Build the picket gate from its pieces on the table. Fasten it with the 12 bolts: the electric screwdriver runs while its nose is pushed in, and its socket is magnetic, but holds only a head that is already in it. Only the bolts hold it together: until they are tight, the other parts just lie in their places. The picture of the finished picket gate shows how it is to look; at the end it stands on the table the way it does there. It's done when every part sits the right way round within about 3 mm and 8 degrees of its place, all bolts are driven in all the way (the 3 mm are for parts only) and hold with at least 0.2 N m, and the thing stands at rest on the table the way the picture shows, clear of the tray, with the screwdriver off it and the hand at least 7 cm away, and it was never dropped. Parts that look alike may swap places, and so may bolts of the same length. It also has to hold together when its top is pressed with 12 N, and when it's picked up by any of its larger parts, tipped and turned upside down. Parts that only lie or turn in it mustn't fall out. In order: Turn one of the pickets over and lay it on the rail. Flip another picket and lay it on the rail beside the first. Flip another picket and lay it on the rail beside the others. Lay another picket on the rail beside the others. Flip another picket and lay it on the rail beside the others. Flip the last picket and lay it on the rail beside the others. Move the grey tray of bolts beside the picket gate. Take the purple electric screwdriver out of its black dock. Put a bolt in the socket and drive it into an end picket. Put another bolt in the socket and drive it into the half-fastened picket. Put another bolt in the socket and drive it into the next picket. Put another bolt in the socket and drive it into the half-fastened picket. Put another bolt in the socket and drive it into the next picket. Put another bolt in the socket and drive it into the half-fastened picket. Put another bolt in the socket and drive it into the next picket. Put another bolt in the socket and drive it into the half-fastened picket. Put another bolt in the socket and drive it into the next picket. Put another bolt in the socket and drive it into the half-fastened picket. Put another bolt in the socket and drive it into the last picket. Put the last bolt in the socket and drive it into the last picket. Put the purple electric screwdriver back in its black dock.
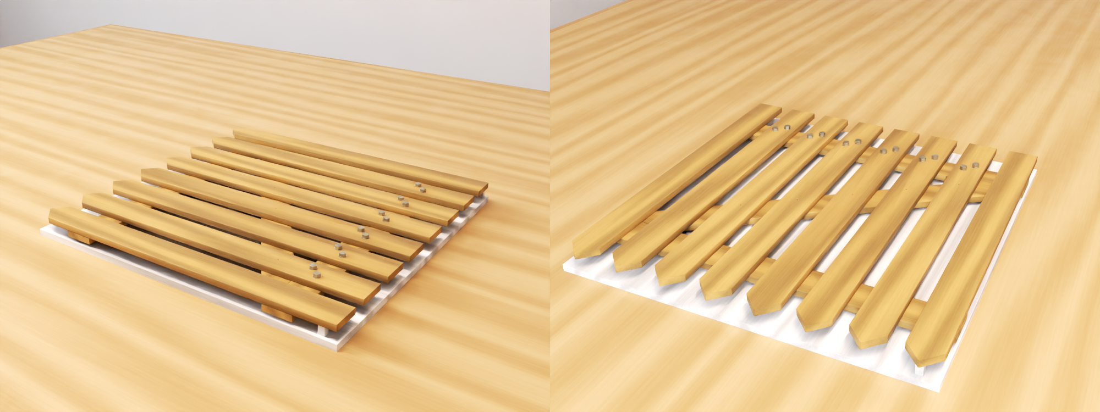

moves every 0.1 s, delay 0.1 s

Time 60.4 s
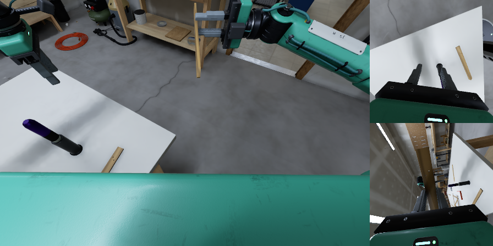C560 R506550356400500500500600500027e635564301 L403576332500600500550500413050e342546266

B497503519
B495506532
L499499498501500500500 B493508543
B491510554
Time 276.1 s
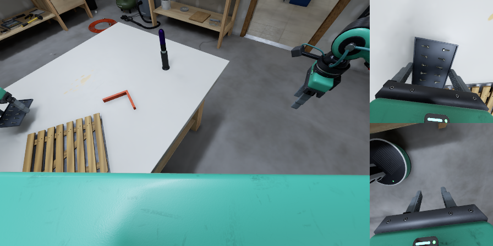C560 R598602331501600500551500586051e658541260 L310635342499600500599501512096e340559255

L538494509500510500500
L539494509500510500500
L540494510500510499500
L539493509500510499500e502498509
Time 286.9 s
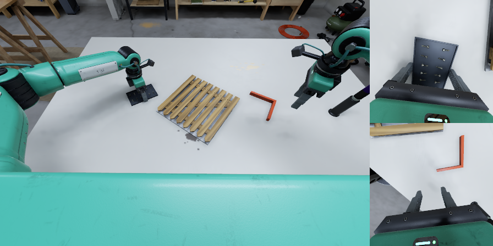C560 R598602331501600500551500586051e657541260 L441649382500600500549500413096e380572315

hold
L499500499500500500514
hold
L500498499
hold
L500494499
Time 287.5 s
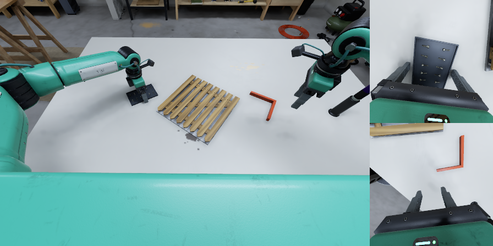C560 R598602331501600500551500586051e657541260 L441649382500600500549500413110e380572315

L500489499
L500481499
L500472499
L500465499
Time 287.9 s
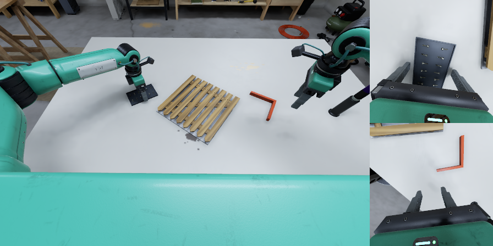C560 R598602331501600500551500586051e657541260 L442645381500600500549500413110e380570315

L499463499
L498468500
L498478500
L499488499
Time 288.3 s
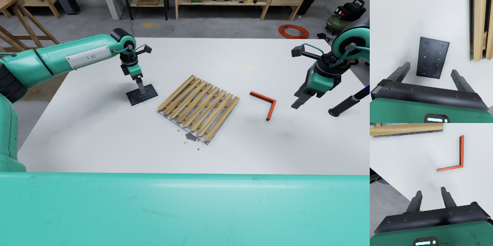C560 R598602331501600500551500586051e657541260 L441630382500600500549500413110e378564314

L499494499
hold
hold
hold
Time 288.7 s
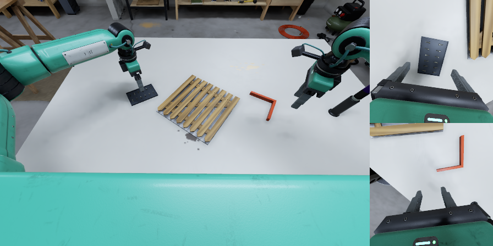C560 R598602331501600500551500586051e657541260 L441627382500600500549500413110e377563314

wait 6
R501498499
R505496500
R513493502500500500510 L500499499
R523488504
R533483506
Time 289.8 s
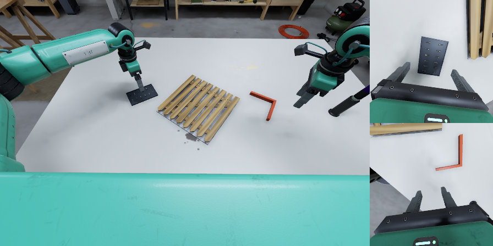C560 R600601331501600500551500586060e658541259 L441627382500600500549500413110e378563314

R541480508
R545480510
R548481511
R549483511
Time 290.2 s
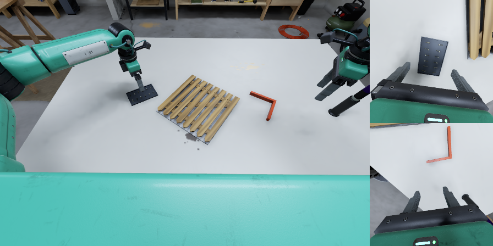C560 R616593335500600500551500586061e659544253 L441627382500600500549500413110e378563314

R550487510e500498497
R550490511 Le501498501
R551491511
R551493511
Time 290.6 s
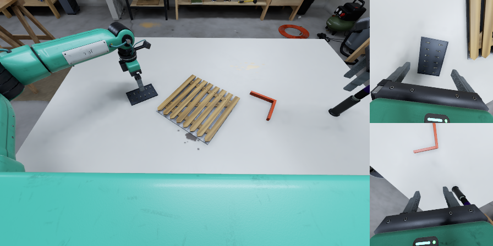C560 R638587340500600500551500586061e660544250 L441627382500600500549500413110e377562314

R550497512
R550499512
R551502511 L499500499
R549503510e496491516
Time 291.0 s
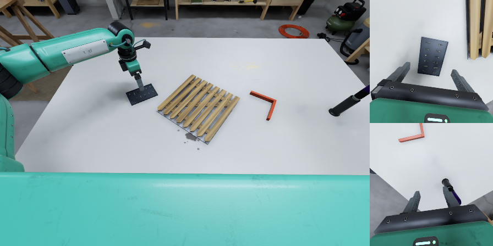C560 R659586345500600499551501586061e659543253 L441627382499600500549500413110e377562315

R544504510
R536502508
R525502505
R515501503
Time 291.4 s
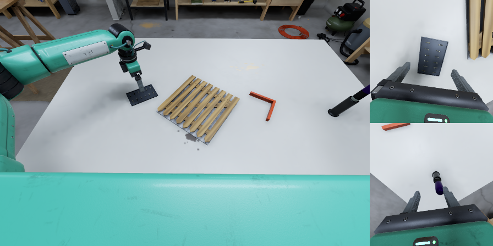C560 R678589349500600499551501586061e657541259 L441628382499600500549500413110e377562314

R506500501
hold
hold
hold
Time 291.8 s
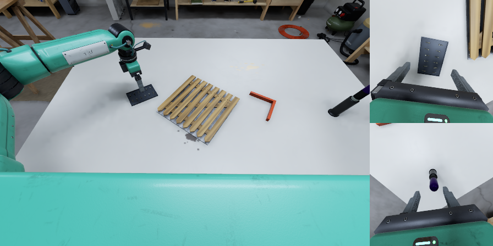C560 R682590350500600499551500586061e657541261 L441628382499600500549500413110e377562314

hold
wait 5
R499499499
R500501500
R501503501
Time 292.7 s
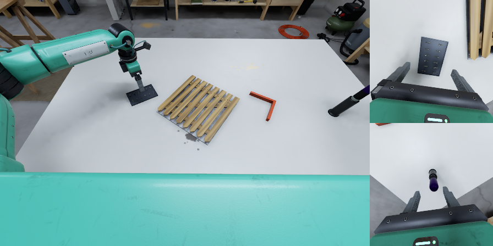C560 R682590350501600500551500586061e657541261 L441628382500600500549500413110e377562314

R501509502
R501516503
R501524503
R500529502
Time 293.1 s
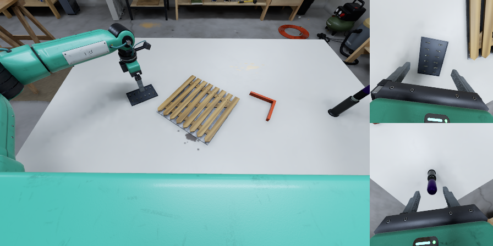C560 R683595352501600500551500586061e656542262 L441628382500600500549500413110e377562314

R499531501
R499529499
R499524499
R499518499e498501505
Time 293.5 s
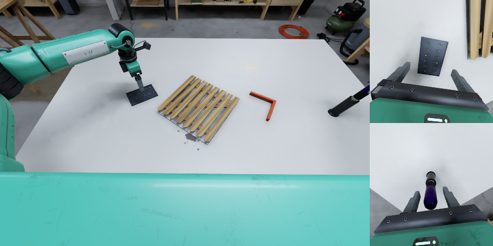C560 R684609352501600499551500586061e656545263 L441628382499600500549500413110e377562314

R499511499
R499505498
hold
R499500498
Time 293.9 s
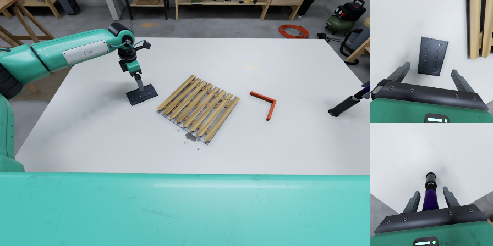C560 R684613352501600500551500586061e656545264 L441627382500600500549500413110e377562314

R499499499
hold
hold
hold
R499498499500500500460
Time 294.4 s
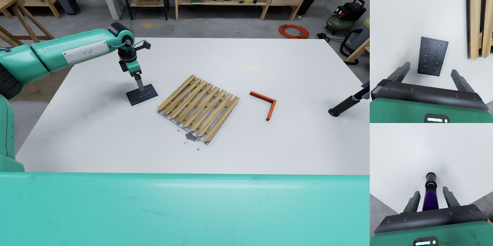C560 R684613352501600500551500586061e656545264 L441627382500600500549500413110e377562314

R499498499500500500460
R499498499500500500460
R499499499501500500470
hold
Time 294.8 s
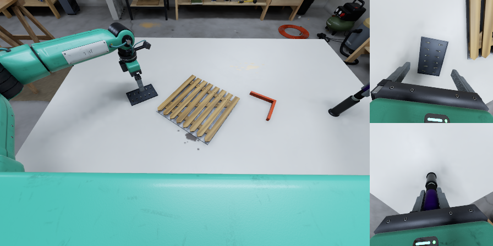C560 R684613352500600499551501586030e656545264 L441627382500600500549500413110e377562315

hold
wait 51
R499498500 L499500499500499500460
R500496500 L499501499500495500460
R500493499 L498503498500490500460
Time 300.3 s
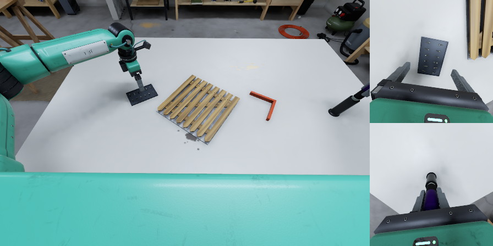C560 R684613352500600499551500586030e656545264 L441627382499600500549500413107e377562315

R499487499 L496505497501482500460
R498479499 L494506496501474500460
R498470498 L492507496500468499464
R499462498 L492509496500465499500
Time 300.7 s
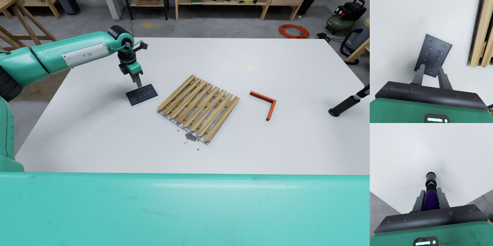C560 R683609352500600500551500586030e656545263 L440630381499600500569501428026e376563313

R500457499 L492511496500465500500
R500454500 L493511495500465500500
R498452500 L493510496500464500500
R492455499500501499500e495484507 L493509496500464500500
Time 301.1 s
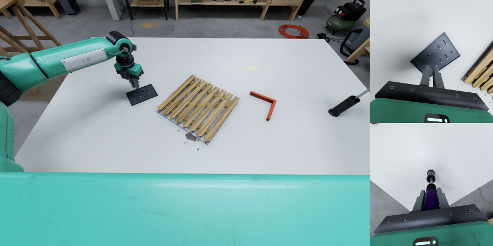C560 R684592352500600500551500586030e656541263 L437634380500600500596500471009e374566311

R482462500500505499500 L493509496500464500500e498504498
R470470500500508500500 L493509496500466500500
R457478501500512500500 L494507497501468500500
R449486500500514500500 L494509496500473500500
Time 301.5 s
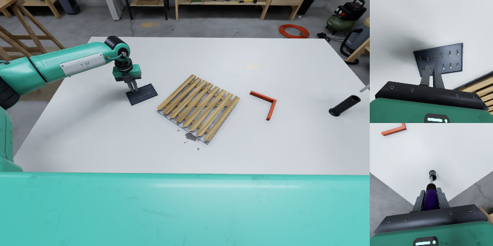C560 R677576353501600500556499583030e655535263 L435638378500600500598500522009e373568310

R445489501499516500500 L496505497500481500500
R444490501500516501500 L497503499500488500500
R444490501500516501500
R444489501500517501500 L499500499
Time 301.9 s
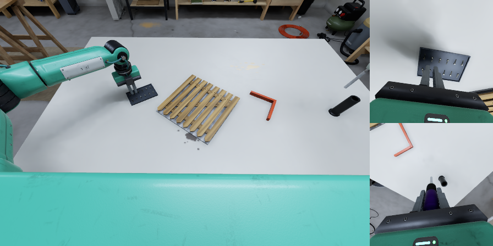C560 R656572353501600499573499569030e655534262 L433640378500600500586500550009e372569309

R442488502500517500500e493487513
R442490502500517500500
R442491502500516501500
R443492502500516501500e489485519
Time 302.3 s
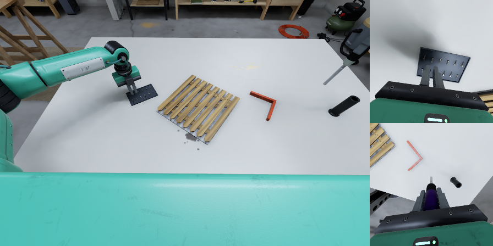C560 R632568354501600499587499549030e653531266 L433641378500600500586500551009e372570309

R442491502500516500500
R440490502500517500500
R441490503500517500500e481481525
R443490504500516501500
